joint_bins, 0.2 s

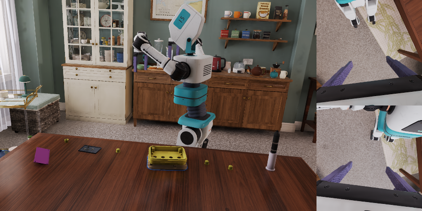R joints 133 50 -83 110 -47 115 -106, 302 -219 488, 0 0 -100, 4 100 0, 128. L joints 122 10 -100 73 -59 96 -121, 469 21 404, 0 0 -100, 4 100 0, 128. Torso joints 397. Base. Camera -613 1723 718, 45 -84 -29, -87 -48 4

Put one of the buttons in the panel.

124 123 132 125 126 128 128 255 130 133 125 133 130 127 130 255 128 128 128 126
